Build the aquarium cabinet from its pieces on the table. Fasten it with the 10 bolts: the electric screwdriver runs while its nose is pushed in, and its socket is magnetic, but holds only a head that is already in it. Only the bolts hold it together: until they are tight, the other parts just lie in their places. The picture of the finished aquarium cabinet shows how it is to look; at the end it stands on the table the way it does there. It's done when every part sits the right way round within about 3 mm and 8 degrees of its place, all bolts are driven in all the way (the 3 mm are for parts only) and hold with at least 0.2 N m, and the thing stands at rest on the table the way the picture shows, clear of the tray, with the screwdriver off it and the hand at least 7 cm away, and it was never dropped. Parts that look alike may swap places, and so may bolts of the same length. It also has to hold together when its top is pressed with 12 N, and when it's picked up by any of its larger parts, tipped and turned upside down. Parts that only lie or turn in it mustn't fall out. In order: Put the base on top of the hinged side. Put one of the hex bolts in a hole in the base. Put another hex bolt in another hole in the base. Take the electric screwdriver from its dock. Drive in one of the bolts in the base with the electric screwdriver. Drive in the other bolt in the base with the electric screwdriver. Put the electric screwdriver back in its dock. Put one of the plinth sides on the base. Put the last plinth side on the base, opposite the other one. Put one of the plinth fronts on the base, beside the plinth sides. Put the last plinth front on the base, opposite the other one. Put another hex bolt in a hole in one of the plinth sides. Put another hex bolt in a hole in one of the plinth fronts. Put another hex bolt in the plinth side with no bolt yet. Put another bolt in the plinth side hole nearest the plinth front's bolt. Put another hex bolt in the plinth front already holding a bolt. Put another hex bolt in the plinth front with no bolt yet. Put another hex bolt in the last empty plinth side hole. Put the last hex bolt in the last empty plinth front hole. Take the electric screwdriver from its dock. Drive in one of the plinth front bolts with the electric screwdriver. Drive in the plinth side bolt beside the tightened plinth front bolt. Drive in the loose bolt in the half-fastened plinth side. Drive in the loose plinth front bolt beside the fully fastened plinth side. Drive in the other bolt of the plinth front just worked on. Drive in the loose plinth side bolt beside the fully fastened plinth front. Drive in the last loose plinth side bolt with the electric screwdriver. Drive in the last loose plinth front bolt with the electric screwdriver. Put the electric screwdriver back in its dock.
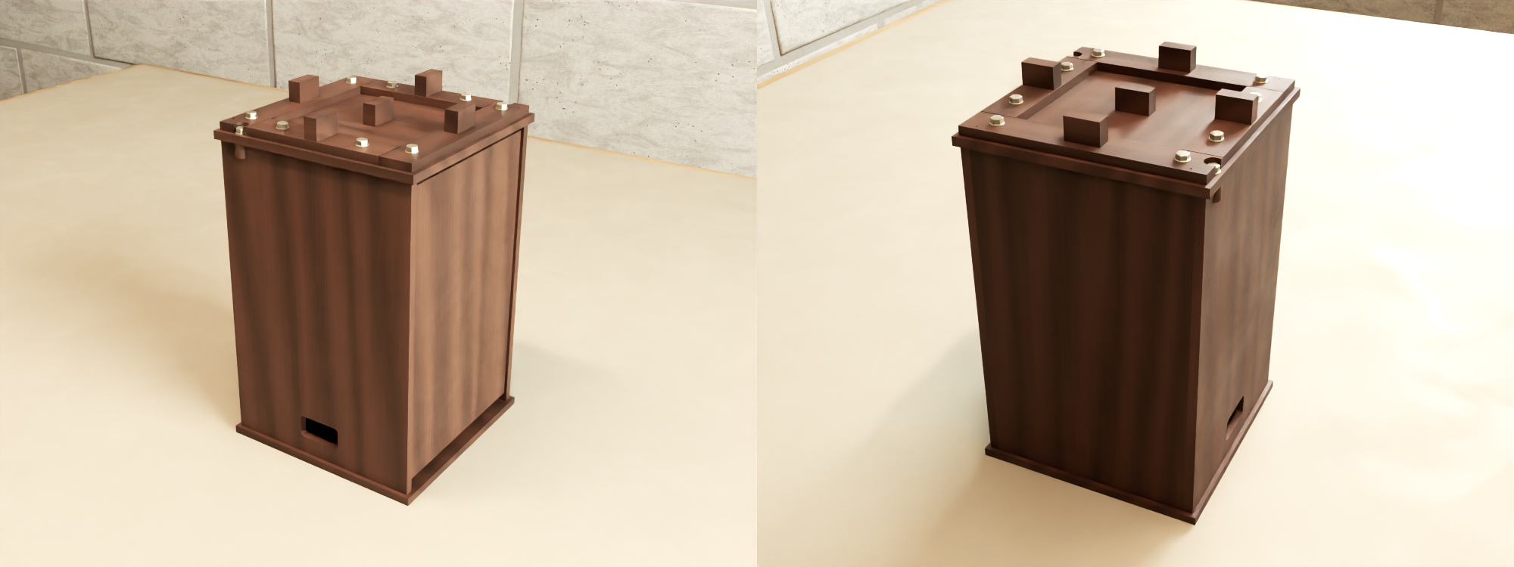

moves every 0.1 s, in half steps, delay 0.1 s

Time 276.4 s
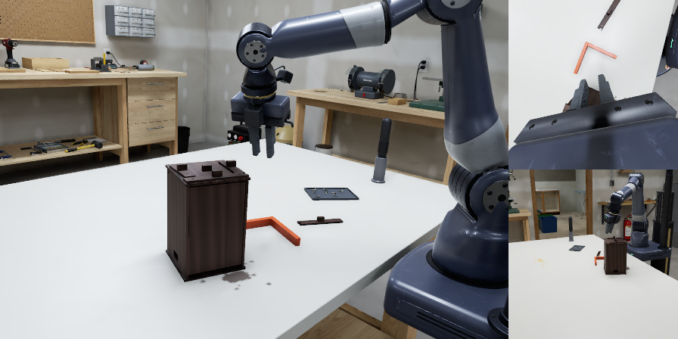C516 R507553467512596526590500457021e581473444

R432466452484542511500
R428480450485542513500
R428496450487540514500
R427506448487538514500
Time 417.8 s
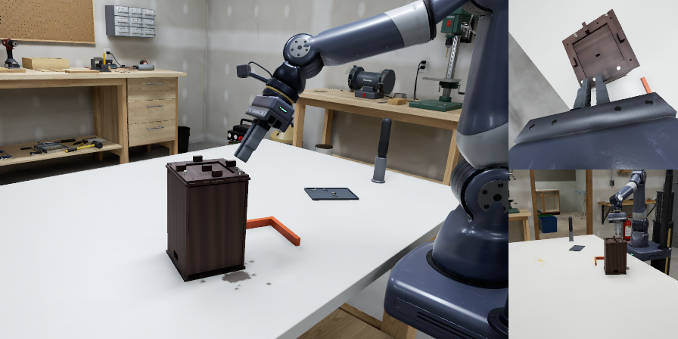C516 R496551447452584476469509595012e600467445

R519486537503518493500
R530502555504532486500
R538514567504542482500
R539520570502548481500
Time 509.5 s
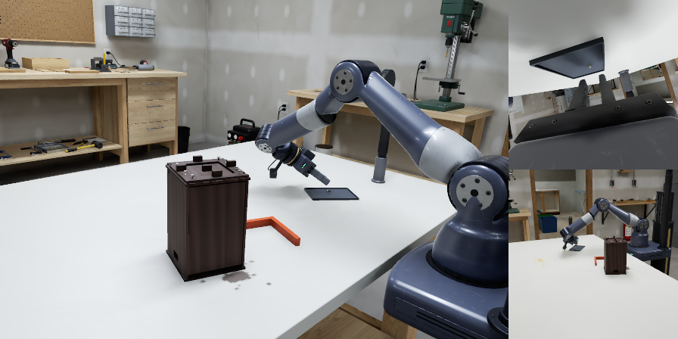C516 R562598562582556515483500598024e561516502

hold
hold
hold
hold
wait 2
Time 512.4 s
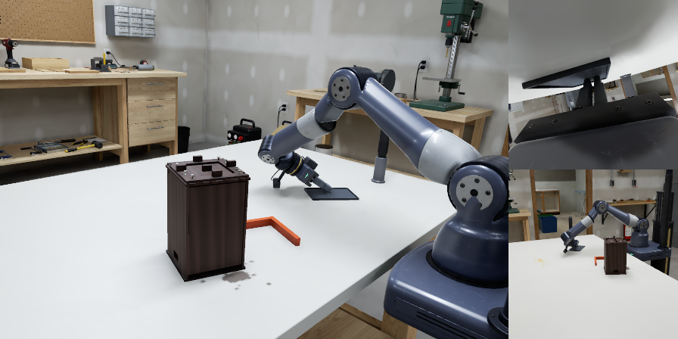C516 R566604563582554516481499598006e561519504

hold
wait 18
R501490498
R501476498
R492460488501496503500
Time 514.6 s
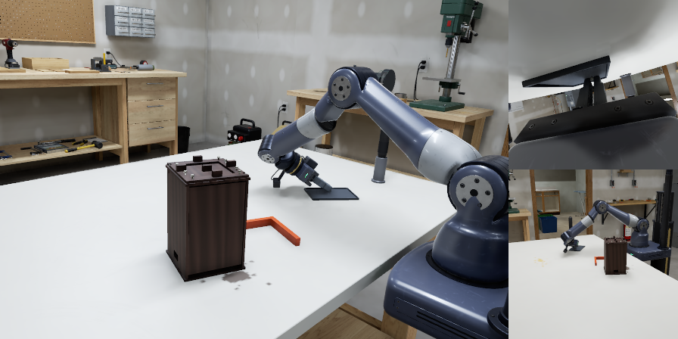C516 R566603563583554516481500598006e561519504

R475450472499492506500
R458444453497486512500
R445444441495482515500
R440444434494480519500
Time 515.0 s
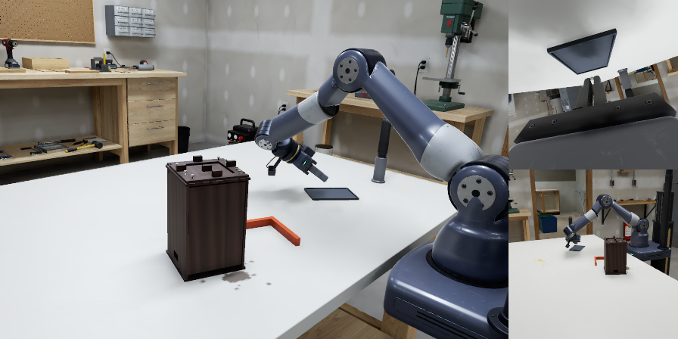C516 R559592555577559522473499596006e562509496

R440444432493476521500
R444446434491474520500
R440446434490474522500
R441448436488472523500
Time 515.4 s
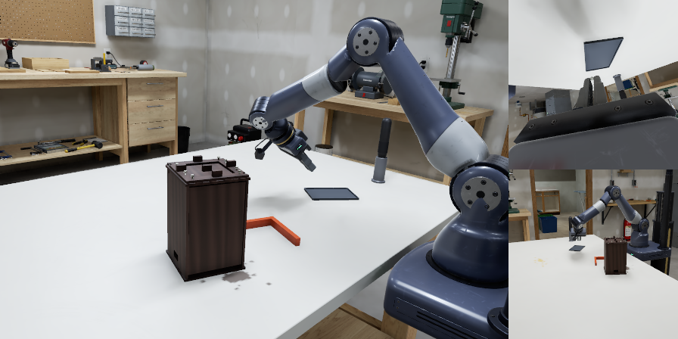C516 R545580541562571532456499590006e564493482

R441448435486470522500
R442446433484470521500
R444448434484470521500
R443448435481468522500
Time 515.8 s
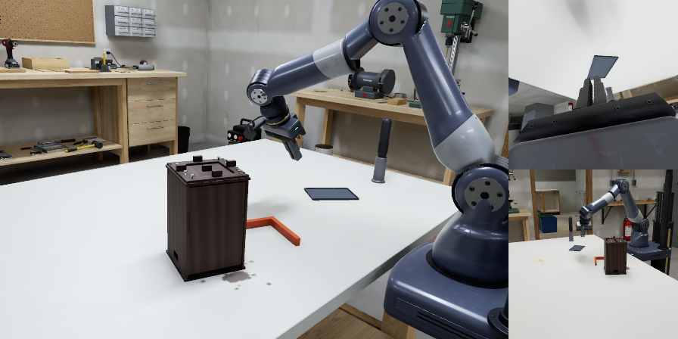C516 R532569527543583535437499578006e571482469

R443450435480468522500
R441450436478468519500
R439452436477468518500
R441456436476468515500
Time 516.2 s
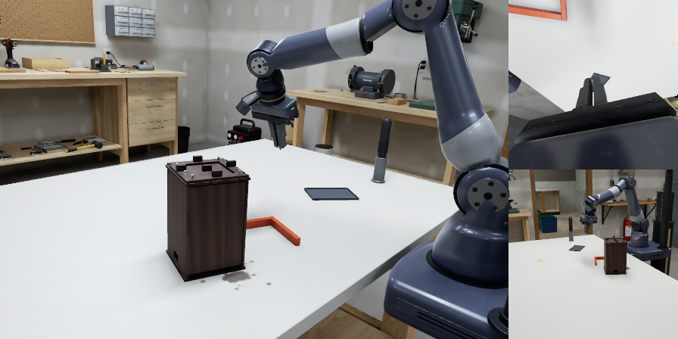C516 R519559512521593530420499560006e578476460

R439458436476468515500
R437464435476470515500
R435468434475470513500
R438476433474468510500
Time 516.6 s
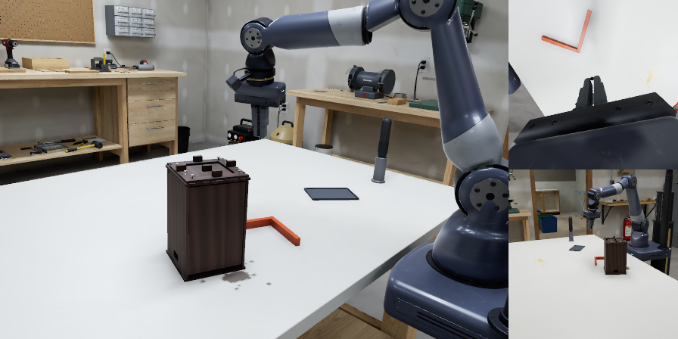C516 R505550498505599515408499540006e579475457

R437482430474468508500
R437484426474470508500
R434490422473472506500
R435494425474474504500
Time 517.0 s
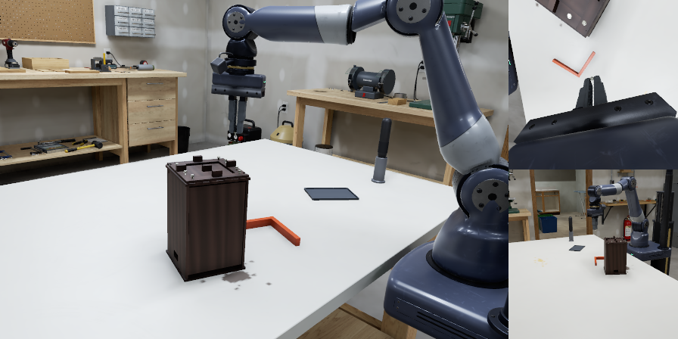C516 R491546482498600496402499518006e573478457

R435500425475474502500
R434502422477474503500
R435502425479476502500
R439504431482480501500
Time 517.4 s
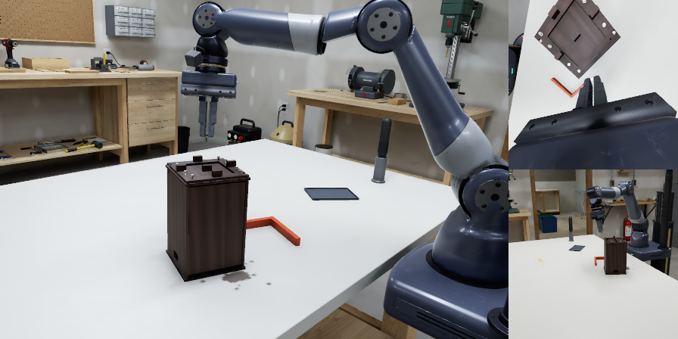C516 R476546466499598479400499498006e560486457

R445508443485486500500
R461514459489490500500
R477520472494494499500
R490514487
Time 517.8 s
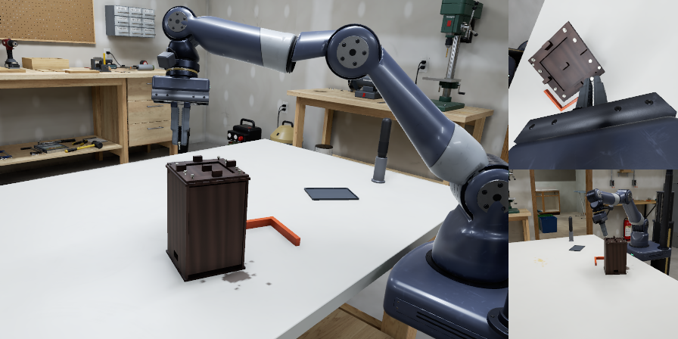C516 R465549454503595470401499488006e547498456

hold
R502500501
hold
hold
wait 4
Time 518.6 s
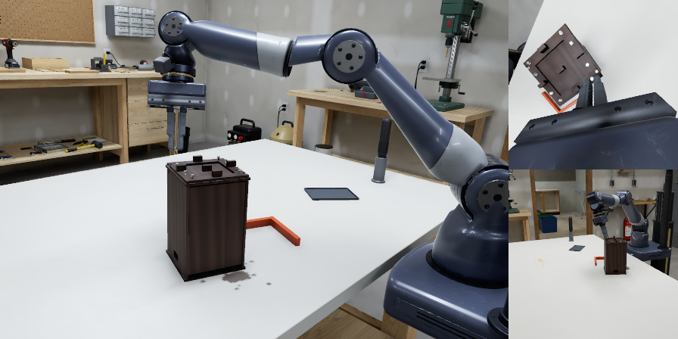C516 R464550454503595469401499488006e546500455

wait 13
R503502499
R503506499
R504508500
R504508500499500502500
R504510500
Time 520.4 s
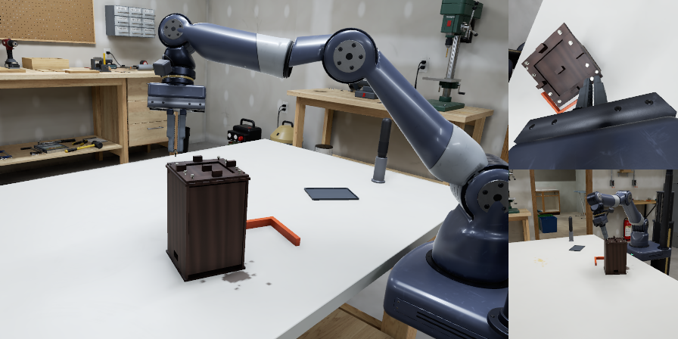C516 R464552453503595469401499488006e546500455

R502510501
R502506501
R503504499
R503502499
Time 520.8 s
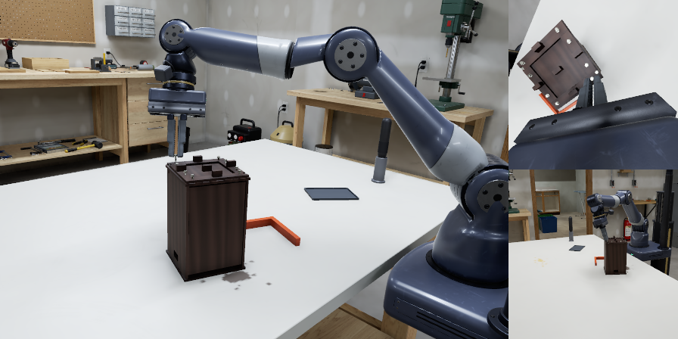C516 R464554453502595469401498488006e546500455

R503502499
R504502502
R504502502
hold
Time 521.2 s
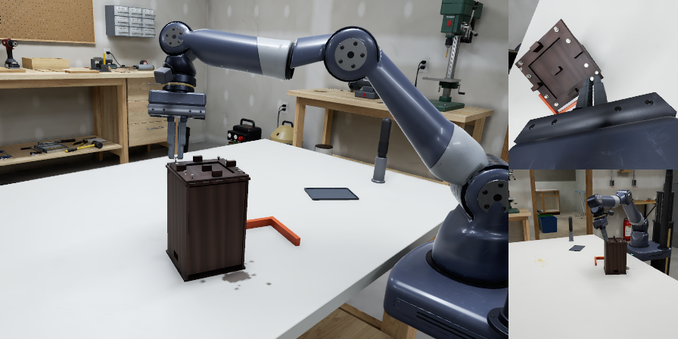C516 R464555453502595469401498488006e546499455

R503502499
hold
hold
hold
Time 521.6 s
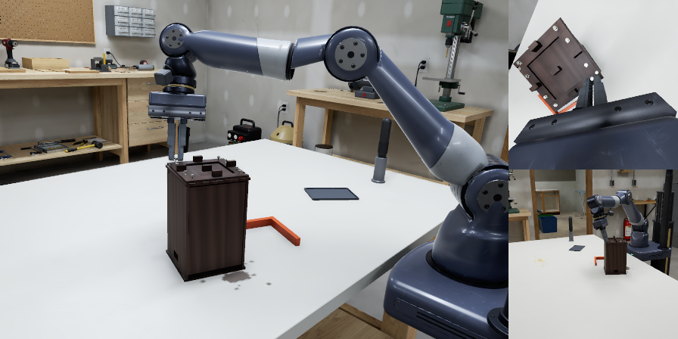C516 R464556453502595469401498488006e546499455

hold
hold
hold
R503498499500500500515
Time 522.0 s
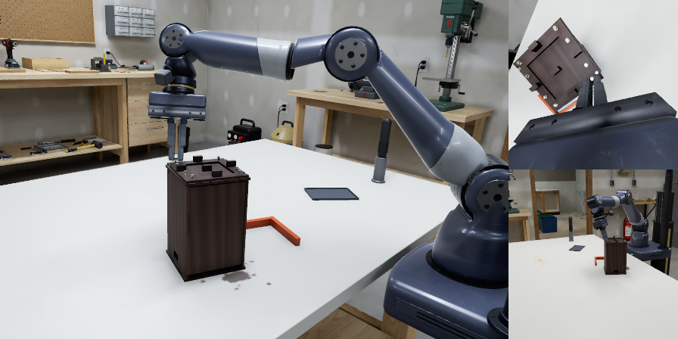C516 R464556453502595469401498488006e546499455

R503498499500500500506
hold
hold
hold
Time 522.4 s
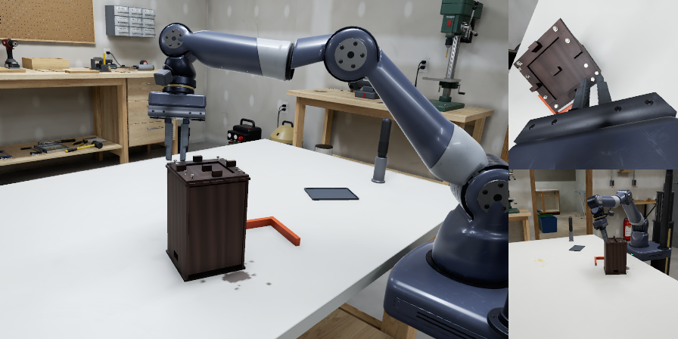C516 R464556453502595469401498488012e546500455

hold
hold
hold
R504496502
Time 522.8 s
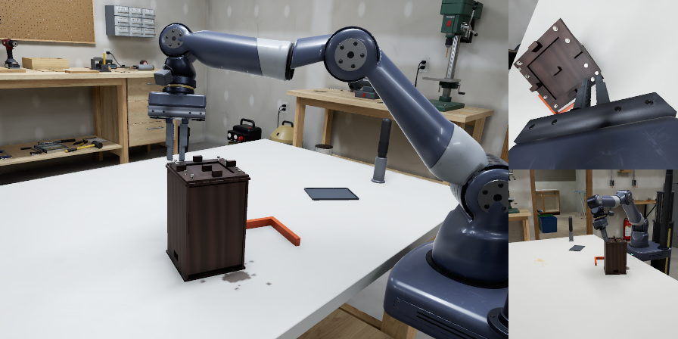C516 R464556453502595469401498488012e546500455

R504490502
R502484501
R502478501
R503476499
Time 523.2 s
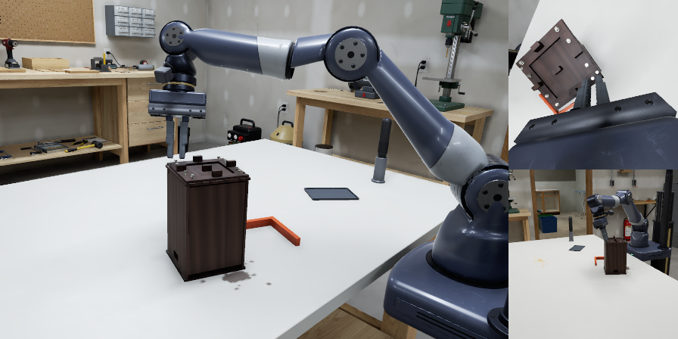C516 R464554453502595469401498488012e546500455

R503484499
R503492499
hold
hold
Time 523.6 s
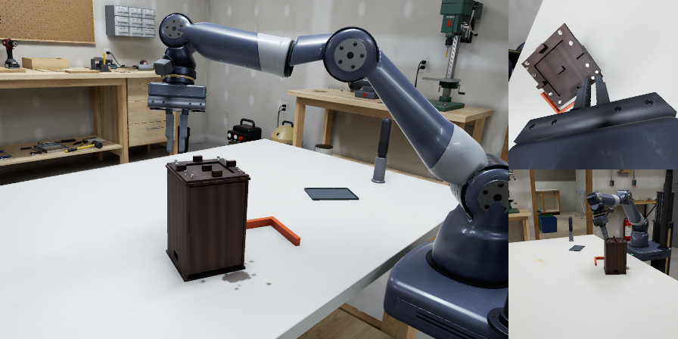C516 R464551453502595469401498488012e546500455

hold
hold
hold
hold
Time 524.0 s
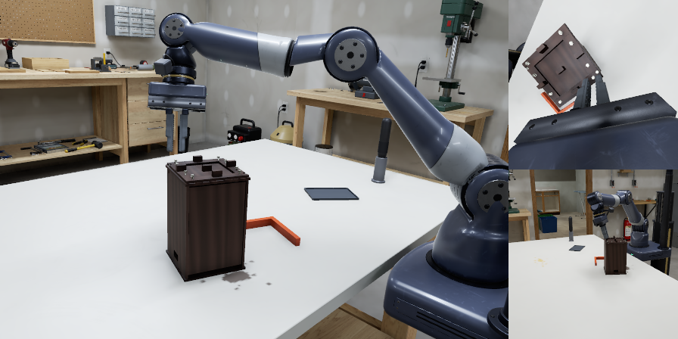C516 R464551453502595469401498488012e546500455

hold
hold
hold
hold
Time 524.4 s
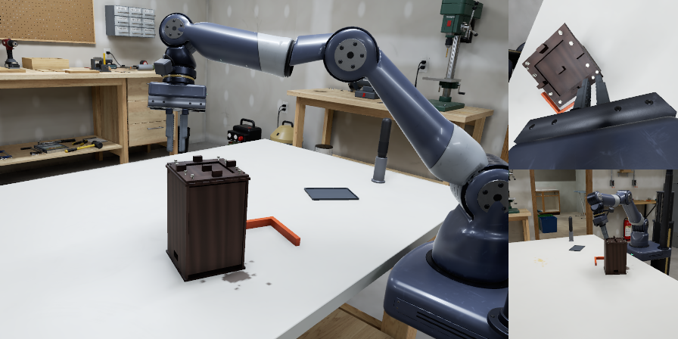C516 R464551453502595469401498488012e546500455

hold
hold
hold
hold
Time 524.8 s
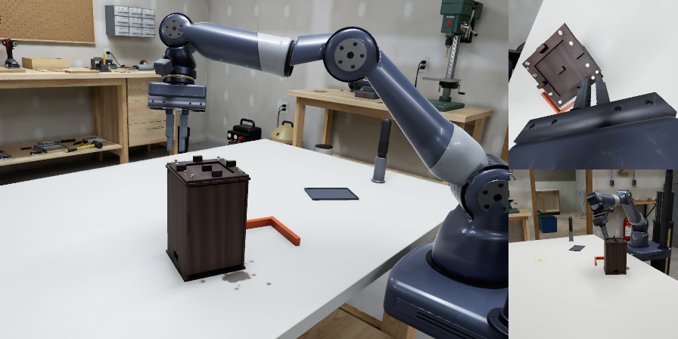C516 R464551453502595469401498488012e546500455

hold
hold
hold
hold
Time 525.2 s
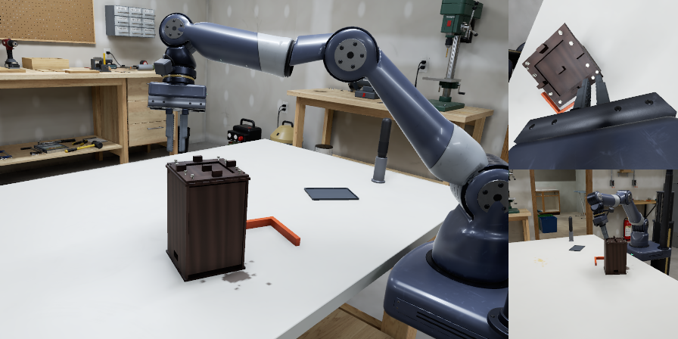C516 R464551453502595469401498488012e546500455

hold
hold
hold
hold
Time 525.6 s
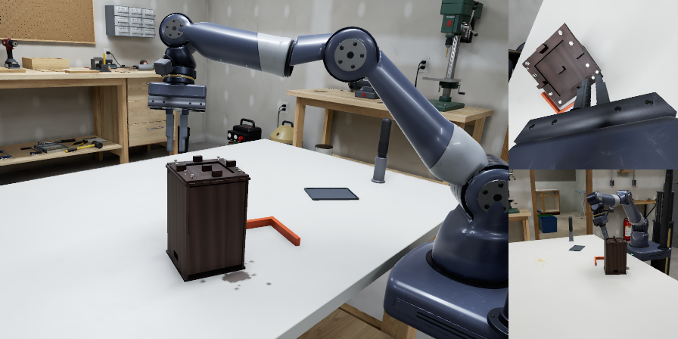C516 R464551453502595469401498488012e546500455

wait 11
R502496501
R504486500
R504478500
R504474500
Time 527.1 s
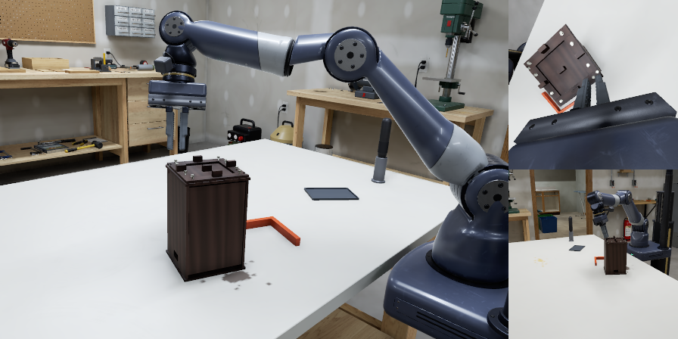C516 R465550453502595469401498488012e546500455

R502478501
R502486501
hold
hold
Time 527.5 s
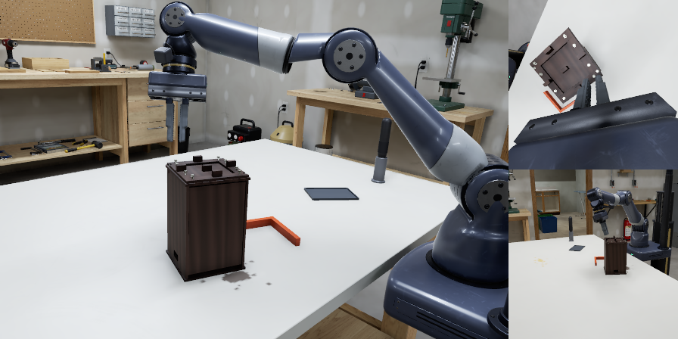C516 R464546453502595469401498488012e546500455

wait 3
B500494500
B500480500
B500464500
B500455500
